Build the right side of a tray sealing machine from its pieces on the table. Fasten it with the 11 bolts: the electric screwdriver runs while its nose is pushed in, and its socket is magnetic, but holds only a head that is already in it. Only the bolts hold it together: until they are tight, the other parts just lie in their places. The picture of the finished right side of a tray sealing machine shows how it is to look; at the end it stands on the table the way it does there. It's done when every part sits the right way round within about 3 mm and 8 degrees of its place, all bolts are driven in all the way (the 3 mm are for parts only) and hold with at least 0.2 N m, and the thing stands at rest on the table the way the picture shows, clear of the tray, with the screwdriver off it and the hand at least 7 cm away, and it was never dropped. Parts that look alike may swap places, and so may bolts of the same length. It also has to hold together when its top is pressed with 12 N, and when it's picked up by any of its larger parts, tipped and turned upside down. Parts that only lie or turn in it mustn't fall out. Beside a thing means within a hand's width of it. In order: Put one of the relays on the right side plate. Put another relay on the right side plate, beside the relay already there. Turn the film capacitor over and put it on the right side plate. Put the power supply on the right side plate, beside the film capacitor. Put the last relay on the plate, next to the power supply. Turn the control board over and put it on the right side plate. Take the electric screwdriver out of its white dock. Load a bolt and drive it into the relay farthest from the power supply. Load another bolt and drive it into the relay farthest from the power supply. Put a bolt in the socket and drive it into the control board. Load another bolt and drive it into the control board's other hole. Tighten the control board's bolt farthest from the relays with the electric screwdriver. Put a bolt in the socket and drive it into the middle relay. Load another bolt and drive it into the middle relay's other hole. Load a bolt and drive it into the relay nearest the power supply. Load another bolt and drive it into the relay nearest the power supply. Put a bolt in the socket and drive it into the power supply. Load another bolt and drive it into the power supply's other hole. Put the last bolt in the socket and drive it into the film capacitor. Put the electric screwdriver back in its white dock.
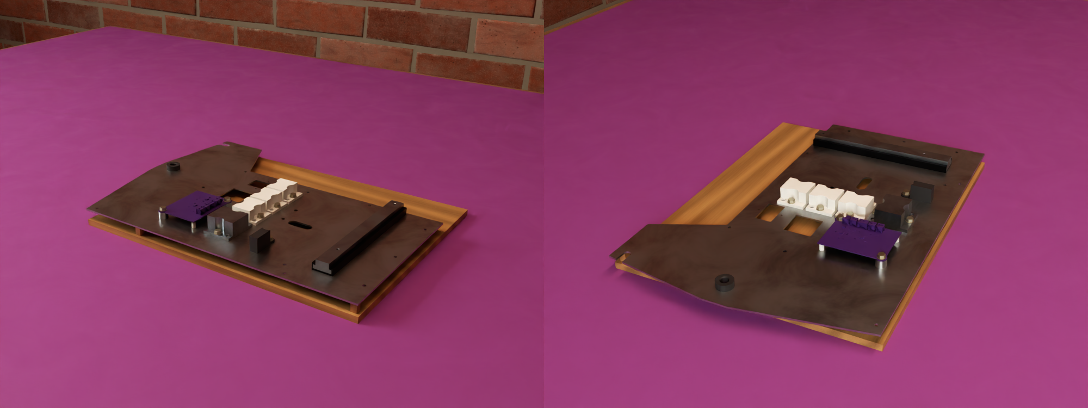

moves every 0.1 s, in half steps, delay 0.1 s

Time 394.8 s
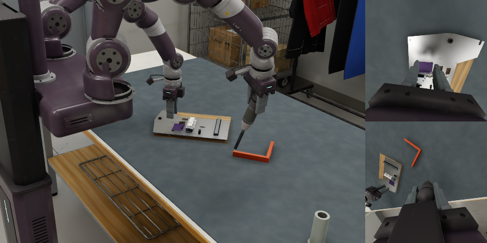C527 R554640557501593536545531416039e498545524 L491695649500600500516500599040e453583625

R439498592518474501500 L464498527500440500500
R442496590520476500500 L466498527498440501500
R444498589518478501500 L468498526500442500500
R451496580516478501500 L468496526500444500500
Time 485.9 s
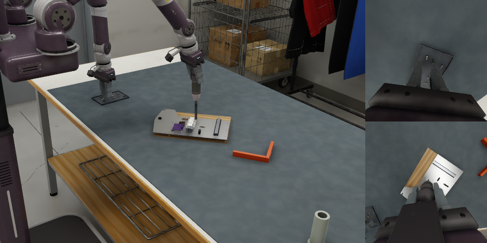C527 R517662663525595517555500417039e461560624 L416705718503600504425500566024e405579708

R493496499
hold
R497496497
hold
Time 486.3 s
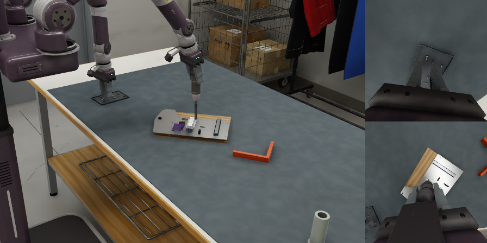C527 R517662663525595517556500417039e461559624 L416705718503600504425500566024e405579708

R498494496
R499496498
hold
R498496501
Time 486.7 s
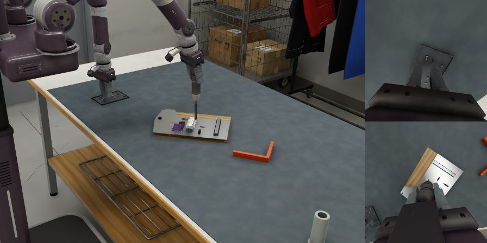C527 R517662662525596517556500417039e461560624 L416705718503600504425500566024e405579708

hold
R496496502
hold
hold
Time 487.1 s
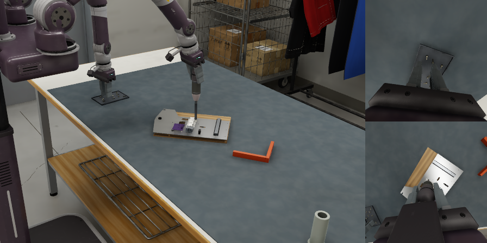C527 R517662663524596516555500417039e461560624 L416705718503600504425500566024e405579708

R495498498
hold
R497496497
hold
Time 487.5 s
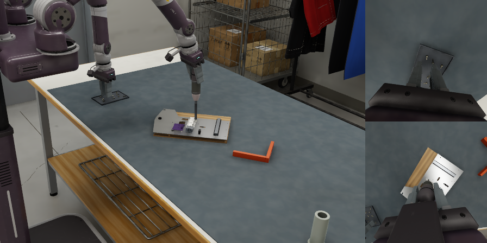C527 R517662663525595516556500417039e461560624 L416705717503600504425500566024e405579708

hold
hold
hold
Re507496506
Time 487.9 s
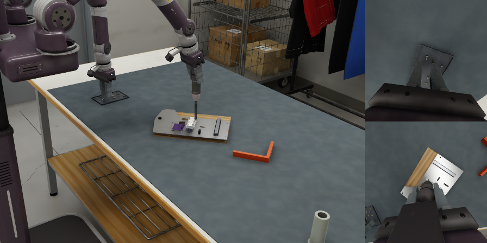C527 R517662663524596517556500417039e461560624 L416705718503600504425500566024e405579708

hold
hold
hold
R497494499
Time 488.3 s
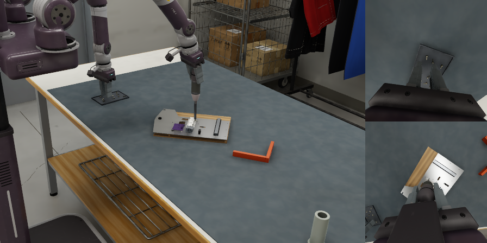C527 R517662663524596517555501417039e462559624 L416706717503600504425500566024e405579708

hold
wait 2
R499494498
R499486498
R503480497
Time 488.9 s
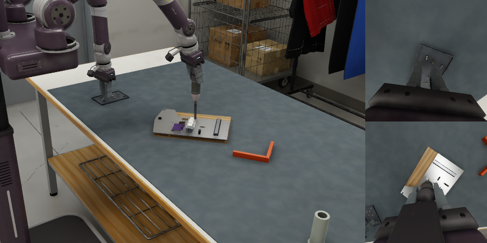C527 R517662663524596517556501417039e462559624 L416705718503600504425500566024e405579708

R515484493499500498500
R529490491
R537496490
R537496490
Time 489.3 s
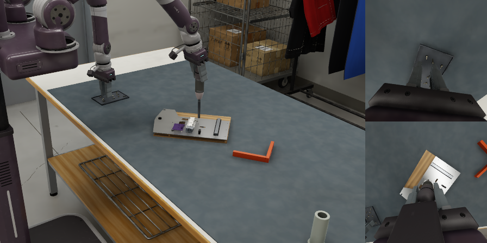C527 R522660661524596516556500417039e463559624 L416705718503600504425500566024e405579708

R526496490
R515496493
R506494495
hold
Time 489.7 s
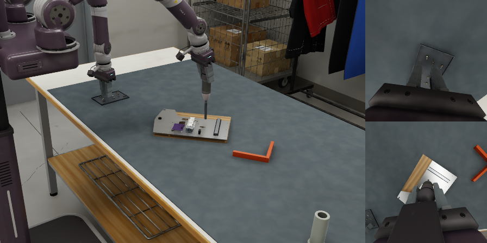C527 R527660660524596516556500417039e466562622 L416705718503600504425500566024e405579708

hold
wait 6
R496496500
R486496502
R472494506
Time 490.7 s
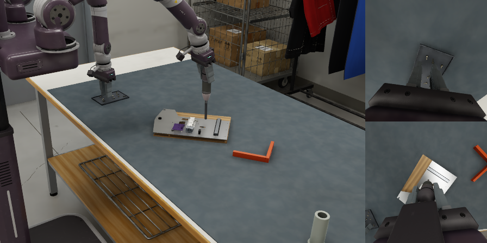C527 R527660660524596516555500417039e466562622 L416705718503600504425500566024e405579708

R465494510
R461494511
R465496510
R471498504
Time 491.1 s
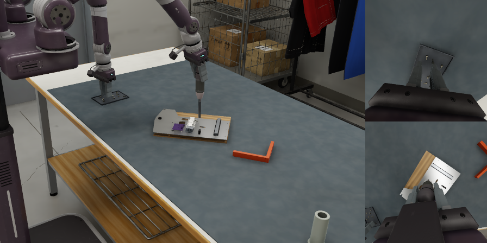C527 R520660662525596516555500417039e463559624 L416705718503600504425500566024e405579708

R484496503
hold
hold
hold
hold
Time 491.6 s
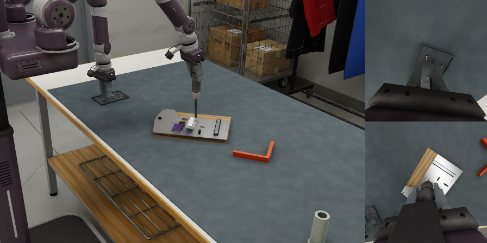C527 R517660663524596516555500417039e461557624 L416705718503600504425500566024e405579708

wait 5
R497498499
R497504499
R497506499
R497504499
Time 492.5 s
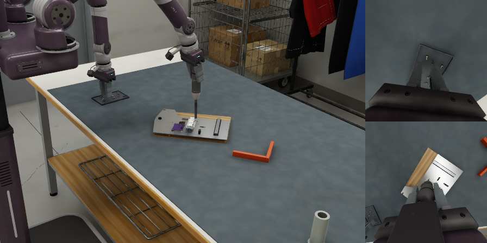C527 R517661663524596516555500417039e461558625 L416705718503600504425500566024e405579708

R497502497
R497500497
R497500499
hold
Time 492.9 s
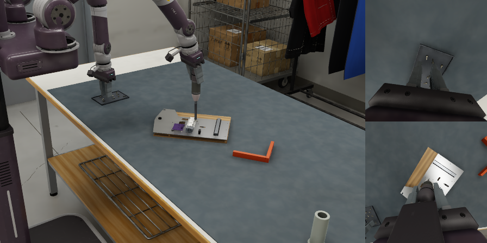C527 R517663663524596516555500417039e462559625 L416705718503600504425500566024e405579708

hold
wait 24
L499498498
L501498497499500498500
L507496497498500496500
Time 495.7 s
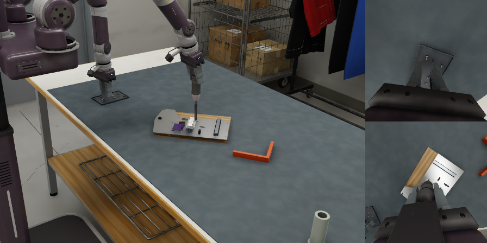C527 R517663663524596516555500417039e462559625 L416705718503600504425500566024e405579708

L512494497497500497500
L511492495497500497500e480504485
L507490497497500497500e466506474
R497494497 L501486497e463504473
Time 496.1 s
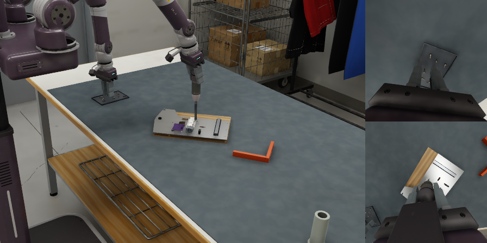C527 R517663663524596516556500417039e461560625 L419705717505600501425503566024e400580704

L496484500500500500500e465502472
Re506498504 L489484501503500501500e465504472
L487484501503500503500e469504475
L487488501504500505500e477504480
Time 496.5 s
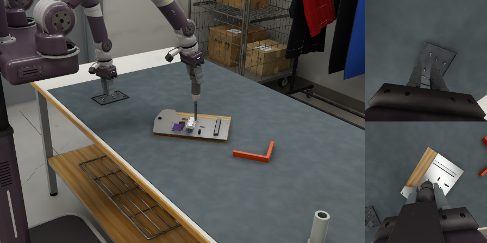C527 R517663663524596516556500417039e461560625 L418702717505600502425503566024e394580699

L489494501
L496494500e493502494
hold
hold
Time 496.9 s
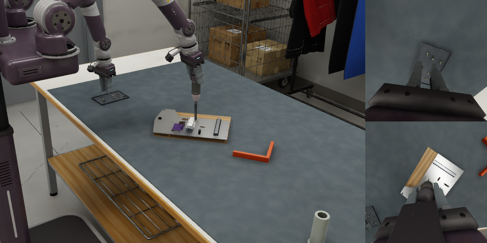C527 R517663663524596516555500417039e461560625 L417700717503600504425500566024e391580696

hold
hold
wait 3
L497496499500498500500
L500488500500494500500
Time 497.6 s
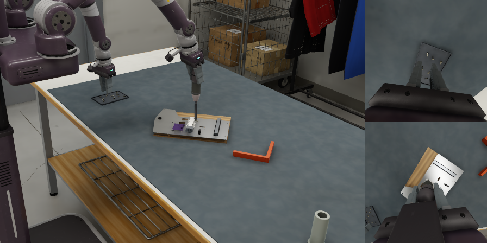C527 R517663663524596516555500417039e461560625 L417700717503600504425500566024e391580696

L501478502500486500500
L501482502498470501500
L501492502497456499500
L500498500497446499500
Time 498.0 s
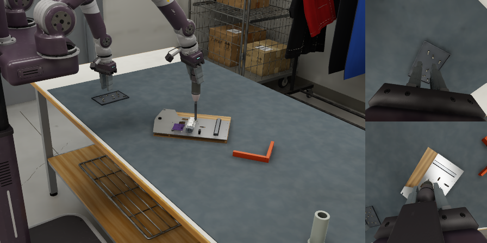C527 R517663663524596516555500417039e461560625 L417697718502600503415500552024e390578696

L500498500497440499500
L500498500497440499500
L499498498498440501500
L500498500498438501500
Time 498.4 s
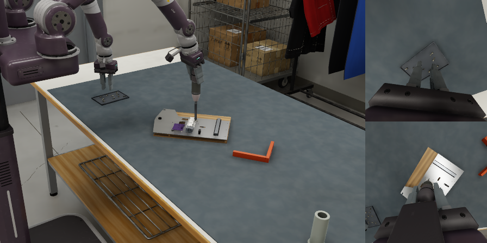C527 R517663663524596516555500417039e461560625 L418697718501600502400501510024e391578696

L501498502498438501500
L500498500498438501500
L500498500498440501500
L500498500500440500500
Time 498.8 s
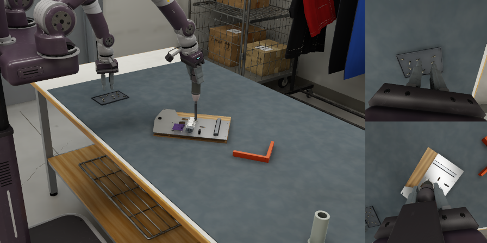C527 R517663663524596516555500417039e461560625 L418697719499600501409499458024e392579697

L498498501500438500500
L498498501500438500500e497508499
L501498502500440500500
L500498500499440503500
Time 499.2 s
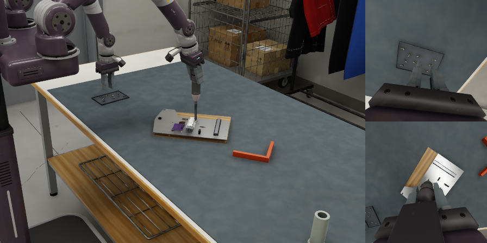C527 R517663663524596516555500417039e461560624 L418697719498600500434499425024e392579697

L498498501499438503500
L500498500501438502500
L500498500501440502500
L500498500501440502500
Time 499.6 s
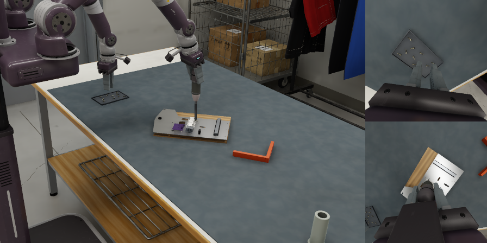C527 R517663663524596516555500417039e461560624 L419697719496600499475498403024e392580697

L500498500501438502500
L500498500501440502500
L500502500501444502500
L498520501501456502500
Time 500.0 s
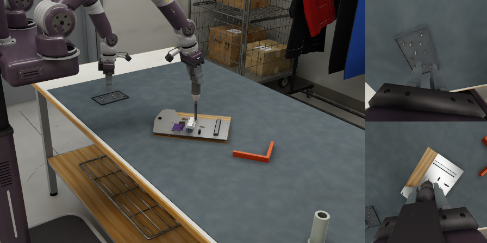C527 R517663663524596516555500417039e461560624 L419697720495600497521498402024e393580698

L498540501503470501500
L500540500503484501500
L499528498
L500514500
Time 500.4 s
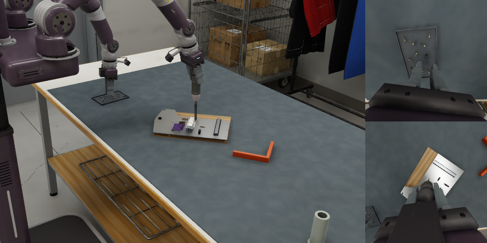C527 R517663663524596516555500417039e461560624 L419705720494600497540500408024e394587699

hold
hold
hold
hold
hold
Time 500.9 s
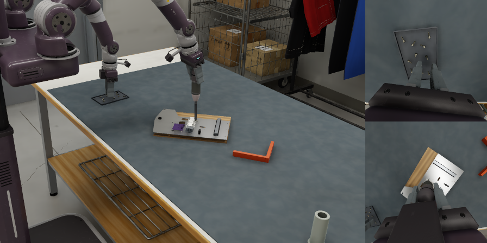C527 R517663663524596516555500417039e461560624 L419706720495600498540500408024e394589699

L497498499
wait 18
L500498500500506500500e497506497
L500498500499516498500
L497498499497528499500
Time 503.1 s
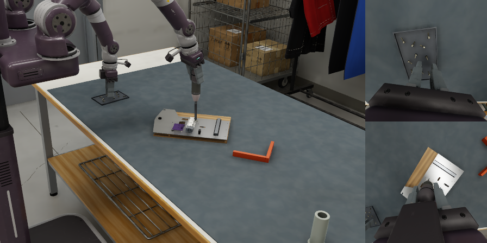C527 R517663663524596516555500417039e461560624 L419706720495600498536500407024e394589698

L497498499497538499500
L499498498497542499500
L499496498497544499500
L498498496497544499500
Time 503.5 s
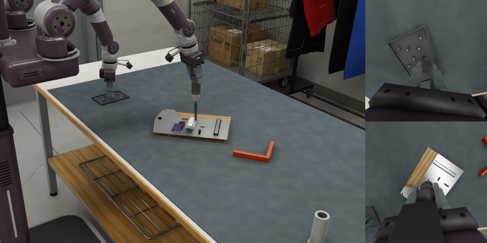C527 R517663663524596516555500417039e461560624 L419706720495600497508498400024e394589699

L498498496499544498500
L497498499499546498500
L498498501497546499500
L500498500497544499500
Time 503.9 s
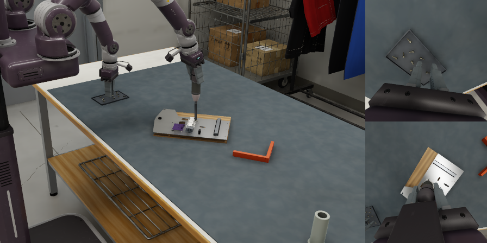C527 R517663663524596516555500417039e461560624 L419706720495600498473496404024e394588699

L499498498497544499500
L499498498497544499500
L498498496497544499500
L499496498499544498500
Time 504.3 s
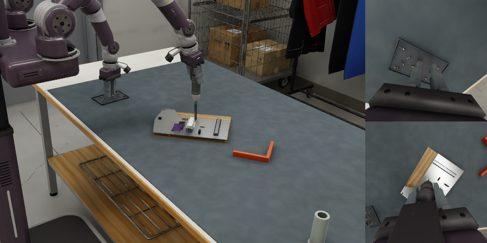C527 R517663663524596516555500417039e461560624 L420706720495600497443494418024e395588699

L500496500499544498500e497504497
L499498498497544499500
L498498496497544499500
L500498500497544497500
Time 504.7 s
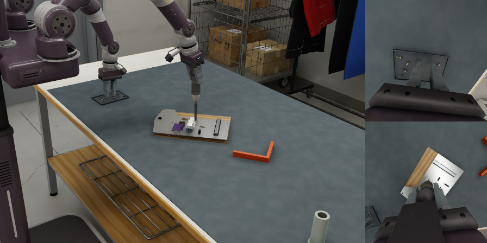C527 R517663663524596516555500417039e461561624 L420706720495600497418494442024e394589698

L500500500497544499500
L497498499497544499500
L497498499499544498500
L497498499499544498500
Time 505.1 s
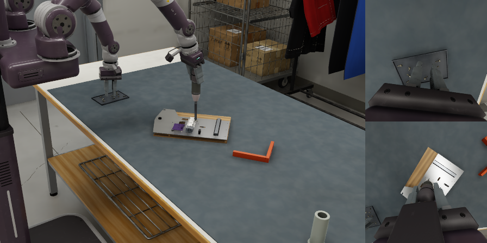C527 R517663663524596516555500417039e461560624 L420706720495600497404494473024e395589699

L497498497497544499500
L499498498497544499500
L500498500497544499500
L500498500499546498500
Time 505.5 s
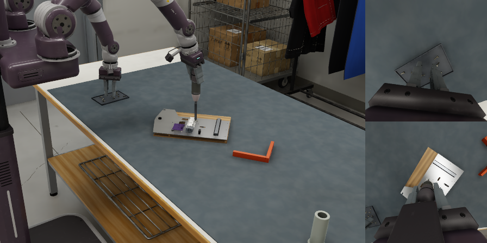C527 R517663663524596516555500417039e461560624 L420706719495600497400495507024e395588699

L499498498499546498500
L499498498497544499500
L499498498497544497500e497506499
L497498499497544497500
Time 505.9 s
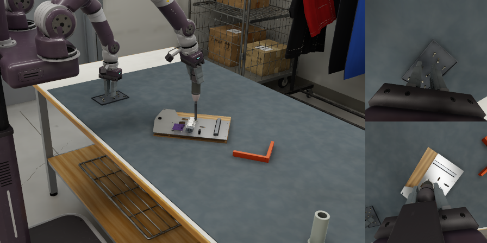C527 R517663663524596516555500417039e461560624 L420706719495600497409497541024e395588699

L497498499499544498500
L497498499499544498500
L499498498497544499500
L499498498497544499500
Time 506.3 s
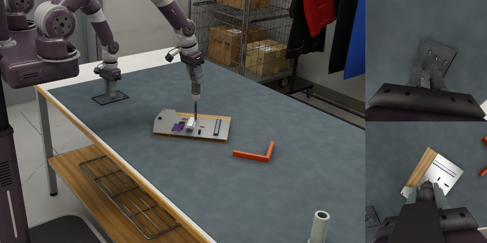C527 R517663663524596516555500417039e461561624 L420706719496600496428499569024e394588699

L499498498499544498500
L499496498499544498500
L499496498499544498500
L500498500499544498500
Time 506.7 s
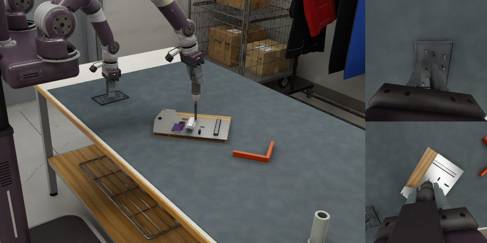C527 R517663663524596516555500417039e461561624 L420706719495600496455501589024e395588699

L498498501497544499500
L497498499497544499500
L499498498499544498500
L499498498499544498500
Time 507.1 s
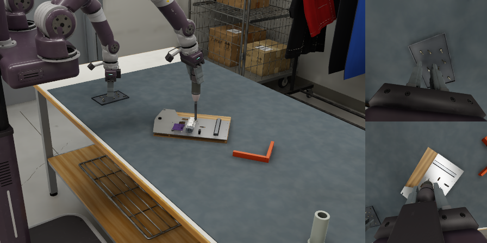C527 R517663663524596516555500417039e461561624 L420706719495600496488503599024e395588699

L499500498497544499500e497508497
Re506498504 L499500498497546499500
L499496498498546496500
L499496498498544496500
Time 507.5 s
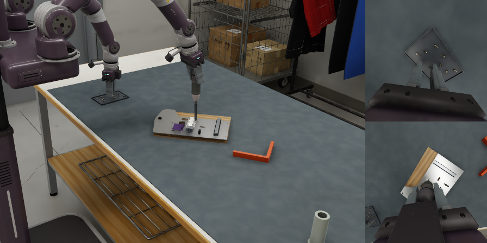C527 R517662663525596516555500417039e461560625 L421705719496600496527505596024e395588699

L497500499499544498500
L498498501499544498500
L497498499497544499500
L499498498497544499500
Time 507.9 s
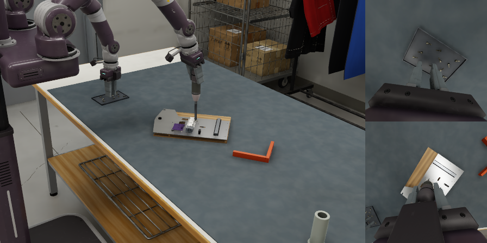C527 R517663663524596516555500417039e461560625 L421706719496600496558506581024e395588699

L499498498499544498500
L499498498499530498500
L497498499499512498500
L497498499
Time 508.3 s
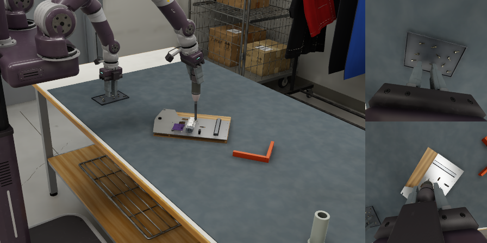C527 R517663663524596516555500417039e461560625 L421706719496600496574506567024e395588699

hold
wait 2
L499498498500516500500
L499498498499534498500
L497498499499542498500
